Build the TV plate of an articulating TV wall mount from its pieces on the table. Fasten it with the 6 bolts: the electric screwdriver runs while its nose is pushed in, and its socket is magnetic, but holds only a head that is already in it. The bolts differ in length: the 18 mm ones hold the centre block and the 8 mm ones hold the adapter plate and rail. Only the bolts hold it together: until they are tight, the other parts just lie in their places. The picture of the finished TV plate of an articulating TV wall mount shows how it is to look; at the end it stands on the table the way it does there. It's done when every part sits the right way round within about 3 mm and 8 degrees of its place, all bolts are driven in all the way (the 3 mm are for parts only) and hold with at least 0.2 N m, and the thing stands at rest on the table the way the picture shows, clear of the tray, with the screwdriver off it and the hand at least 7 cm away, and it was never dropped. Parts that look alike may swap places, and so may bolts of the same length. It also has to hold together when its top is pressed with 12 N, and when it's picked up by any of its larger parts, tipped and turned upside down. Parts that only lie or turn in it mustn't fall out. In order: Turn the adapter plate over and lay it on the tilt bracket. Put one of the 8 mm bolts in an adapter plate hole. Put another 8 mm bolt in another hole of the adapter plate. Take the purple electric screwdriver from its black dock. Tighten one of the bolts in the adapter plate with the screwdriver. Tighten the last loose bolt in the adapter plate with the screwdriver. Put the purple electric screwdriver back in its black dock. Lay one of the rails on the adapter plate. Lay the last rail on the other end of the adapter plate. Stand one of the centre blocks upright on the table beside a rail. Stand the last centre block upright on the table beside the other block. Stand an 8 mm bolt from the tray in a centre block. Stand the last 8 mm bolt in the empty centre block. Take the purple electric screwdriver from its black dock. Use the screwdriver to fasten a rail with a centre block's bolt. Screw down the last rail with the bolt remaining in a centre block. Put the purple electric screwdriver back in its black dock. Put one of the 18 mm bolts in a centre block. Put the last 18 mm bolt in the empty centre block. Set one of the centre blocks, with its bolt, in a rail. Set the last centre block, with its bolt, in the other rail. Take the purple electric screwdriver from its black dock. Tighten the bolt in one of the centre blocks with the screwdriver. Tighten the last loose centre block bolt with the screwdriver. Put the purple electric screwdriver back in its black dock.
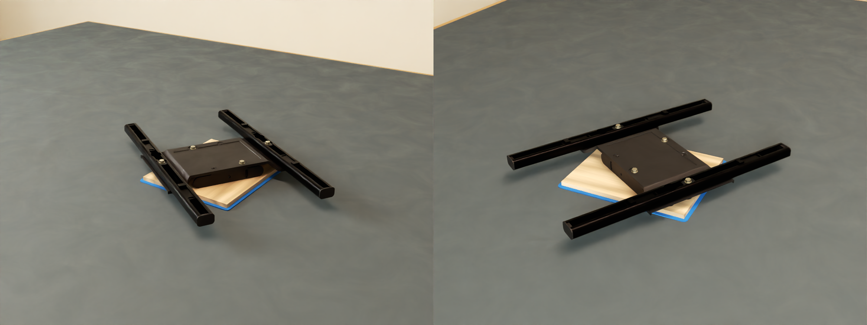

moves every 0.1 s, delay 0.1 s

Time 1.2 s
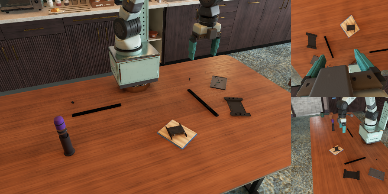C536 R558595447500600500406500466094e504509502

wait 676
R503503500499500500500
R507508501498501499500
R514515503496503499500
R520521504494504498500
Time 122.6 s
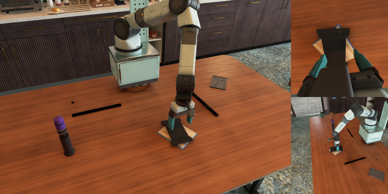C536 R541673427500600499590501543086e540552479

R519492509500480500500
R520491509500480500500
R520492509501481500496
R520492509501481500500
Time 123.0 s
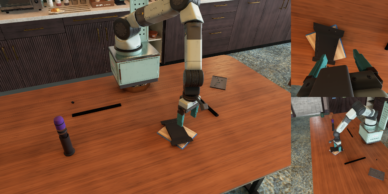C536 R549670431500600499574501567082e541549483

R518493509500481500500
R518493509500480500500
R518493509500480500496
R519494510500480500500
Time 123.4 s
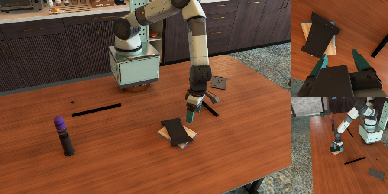C536 R556667435500600500553500585078e542547487

R518494511500480500500
R518495511500481500500
R519495511500481500496
R518496512500481500500
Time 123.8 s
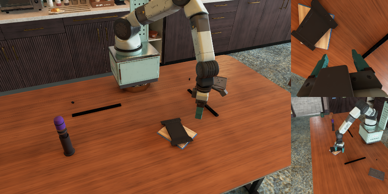C536 R564664439500600499527501596074e543545490

R518496512501480500500
R518497512501480500500
R518497513500481500496
R519498514500481499500
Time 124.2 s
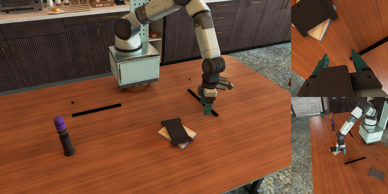C536 R571663444500600500498500600070e544544492

R518498513500481499500
R517498513500481500500
R517497515500480500496
R517497515500480500500
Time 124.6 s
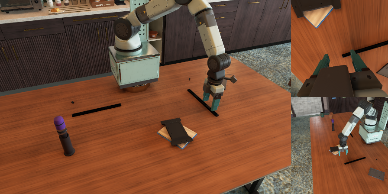C536 R579662450500600500471500596066e545544495

R517498515500480500500
R516499515500481500500
R515499516500481500496
R515499516500480500500
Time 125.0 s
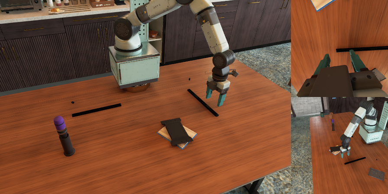C536 R586661457500600500445500583062e546544498

R515499516500480500500
R515500516500481500500
R515500517500481500495
R515500518500481500500
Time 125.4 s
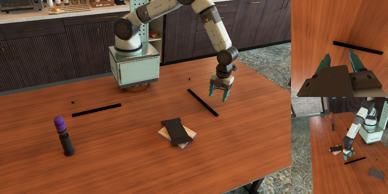C536 R592661463500600500424500565057e548544500

R515499519500480500500
R515499519500480500500
R514499518500481500496
R514501519500481500500
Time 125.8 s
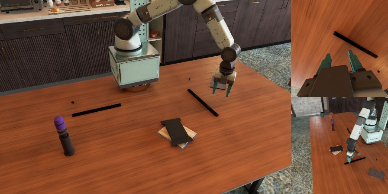C536 R598660471500600499409500540053e549544503

R513501518500480500500
R512502519501480500500
R511501518500481500496
R512501519500481500500
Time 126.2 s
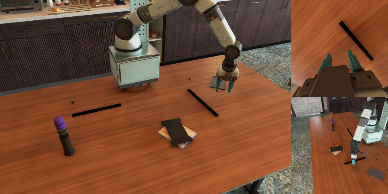C536 R603661479500600500401500513049e550545505

R513501520500480500500
R512502520500480500500
R511502520500481500496
R512502521500480500500
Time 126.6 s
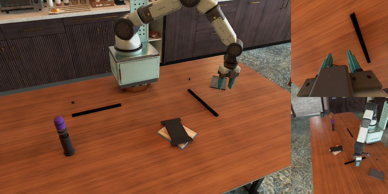C536 R608661487500600499401500485045e552547507

R512502521500480500500
R510503522500480500500
R510503521500481500496
R510503520500481500500
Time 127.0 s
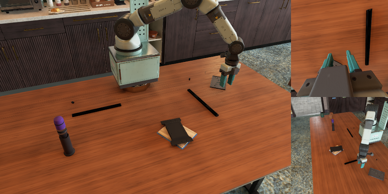C536 R613662496500600499410500457041e554549510

R510504522500481500500
R509504523500480500500
R510504523500480500496
R509504522501481500500
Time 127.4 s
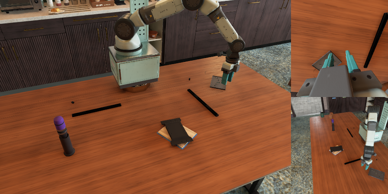C536 R617664505500600499425500434037e556551513

R508505523501481500500
R507506524500480500500
R506507524500480500495
R507506524500480500500
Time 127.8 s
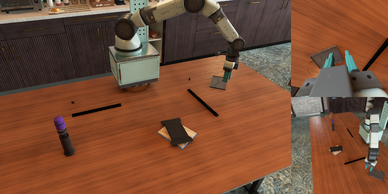C536 R620666515500600500447500415032e558554516

R507505523500481499500
R507506525500480500500
R506506523500481500496
R506506524500481500500
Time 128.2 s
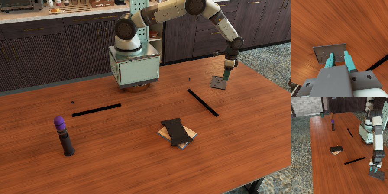C536 R623669524500600500473500404028e560557519

R506507525500480500500
R506507525500480500500
R505506524500481500496
R505509523500482500500
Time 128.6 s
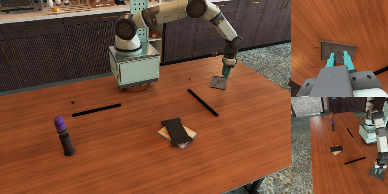C536 R625671535500600500501500400024e562561523

R505513520500483499500
R503515514500489500500
R501515506500495500500
R500510501
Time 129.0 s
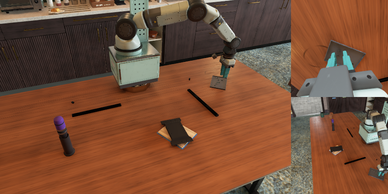C536 R627676542500600500520500402024e564567527

R500505500
hold
hold
hold
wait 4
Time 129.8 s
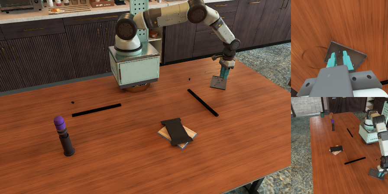C536 R627678542500600500521500402024e564569527

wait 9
R500501500500500500487
R500503500500499500500
R501505500
R501506500500498500500
R501506500500498500500
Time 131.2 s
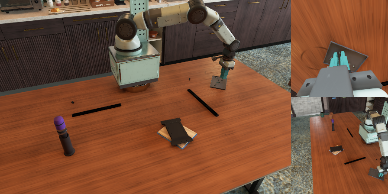C536 R627680542500600500522500402011e565570527

R500506500500498500500
R500506500
R500506500
R500505500
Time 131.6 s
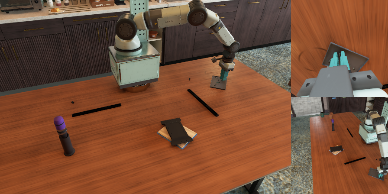C536 R627682542500600500524500403011e565572527

R500504500
R500503500
R500503500
R500502500
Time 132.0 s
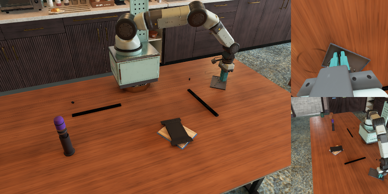C536 R627684542500600500524500403011e565574527

R500502500
R500502500
R500502500
R500502500
R500500500
hold
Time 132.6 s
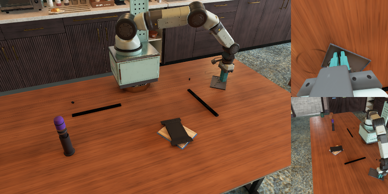C536 R627685542500600500524500403011e565574527

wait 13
R500500500500500500489
hold
hold
hold
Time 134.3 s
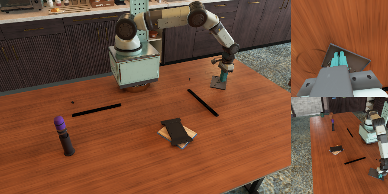C536 R627685542500600500524500403006e565574527

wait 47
R500497499500499500500
R499493498500498500500
R498493496500493500500
R496496492500488500500
R494499490500485500500
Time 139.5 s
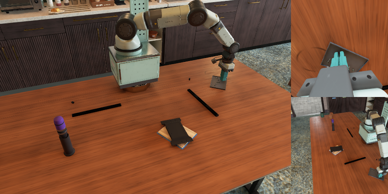C536 R627683541501600500528500404006e565572526

R494500489500483500500
R494500488500482500500
R494500488500482500500
R494500488500483500500
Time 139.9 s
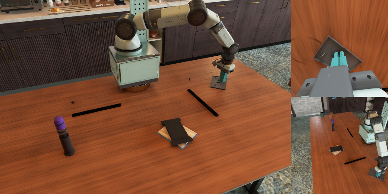C536 R624683537501600500550500413006e564570521

R494500489500483500500
R494500488500483500500
R494500489500483500500
R495501490500485500500
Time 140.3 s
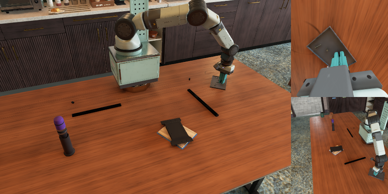C536 R622682532501600500570499428006e563569516

R496502493500489500500
R497504495500493501500
R499507498
R500506500
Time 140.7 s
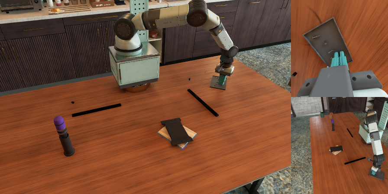C536 R620683529500600500581500441006e562569512

hold
hold
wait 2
Re500498504
R500500500500500500515
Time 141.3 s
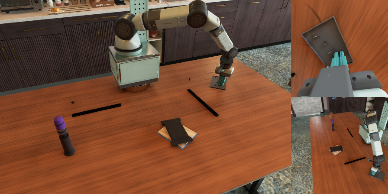C536 R620685528500600500581500442006e563570513

R500500500500500500506
hold
hold
hold
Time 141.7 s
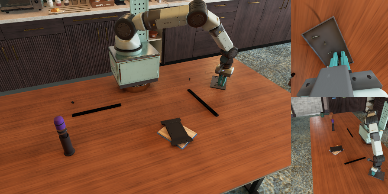C536 R620685528500600500581500442012e563570514

R498499498
R497497495
R495497492
R494499492
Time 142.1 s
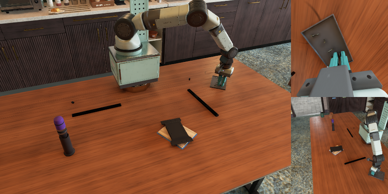C536 R619684527500600500581500442012e562569513

R496501494
R498502496
hold
R499502499
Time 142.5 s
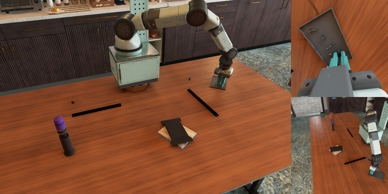C536 R618684525500600500581500442012e562568511

R500501500
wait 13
R500500500500500500488
hold
hold
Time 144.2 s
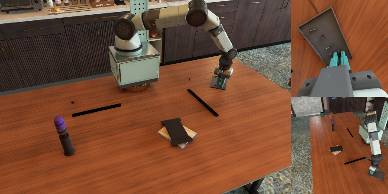C536 R618685525500600500581500442012e562568511

hold
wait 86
R500498500
R500492500
R498485496499500500500
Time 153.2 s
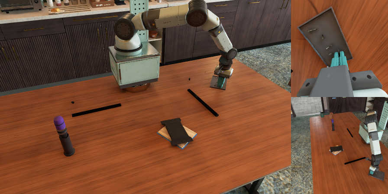C536 R618685525500600500581500442006e562568511

R494479485496500502500
R490477473494499505500
R488475463491499507500
R485475457489499508500
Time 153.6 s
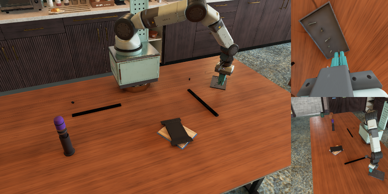C536 R615677519497600495581499442006e560561510

R483475453488499508500
R482476450488499509500
R482480450487499509500
R480483450487499509500
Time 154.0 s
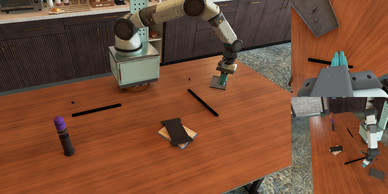C536 R609667500486597479582500443006e556555508

R477486449486499509500
R474490450486499510500
R473494451485498510500
R472496453486498509500
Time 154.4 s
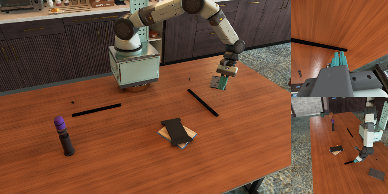C536 R600661479475589461583500445006e555553507

R470497455486499509500
R467497455485499510500
R466500459485499510500
R464502459485498509500
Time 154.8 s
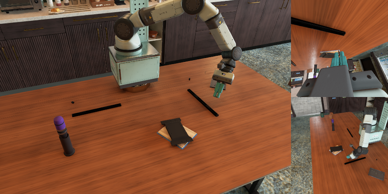C536 R587659460465575444584500446006e556554507

R462503461485498509500
R461504463485499509500
R460507464485499509500
R460510466486499509500
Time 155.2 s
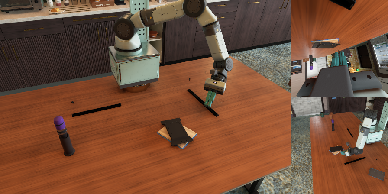C536 R572660443457556429585500448006e558559507

R458513468486499509500
R463514473487498508500
R469515477489498507500
R479515484492499504500
